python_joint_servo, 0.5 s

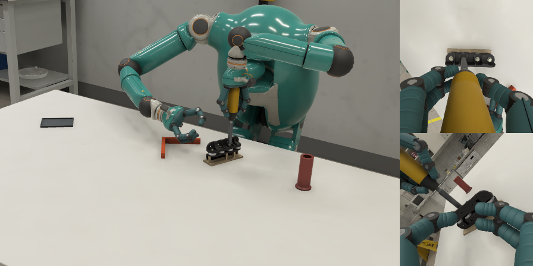R joints 50 59 -43 106 -28 26 -145, 496 -40 85, 26 96 -6, 70 -23 -68, 22, tips 0 -20 129, 12 19 131, -12 19 131. L joints 111 50 -65 103 -87 97 49, 486 62 162, 4 -1 -100, 88 -48 5, 22, tips 0 20 145, 12 -19 146, -12 -20 147. Torso joints 388. Base. Camera 2035 654 772, -84 -38 -38, -43 90 5
right.servo_j([0.874, 1.025, -0.746, 1.847, -0.480, 0.448, -2.523])
right.gripper.move(0.022)
right.move_thumb(0.000, -0.020, 0.129)
right.move_index(0.012, 0.019, 0.131)
right.move_middle(-0.012, 0.019, 0.131)
left.servo_j([1.930, 0.874, -1.130, 1.806, -1.520, 1.689, 0.862])
left.gripper.move(0.022)
left.move_thumb(0.000, 0.020, 0.145)
left.move_index(0.012, -0.019, 0.146)
left.move_middle(-0.012, -0.020, 0.147)
torso.move(0.388)
base.move(0.000, 0.000, 0.000)

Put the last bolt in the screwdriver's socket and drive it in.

right.servo_j([0.875, 1.025, -0.746, 1.846, -0.480, 0.448, -2.522])
right.move_thumb(0.000, -0.021, 0.130)
right.move_middle(-0.012, 0.019, 0.130)
left.servo_j([1.919, 0.872, -1.137, 1.808, -1.532, 1.680, 0.862])
left.gripper.move(0.007)
left.move_thumb(0.000, 0.012, 0.142)
left.move_index(0.012, -0.012, 0.144)
left.move_middle(-0.012, -0.012, 0.145)
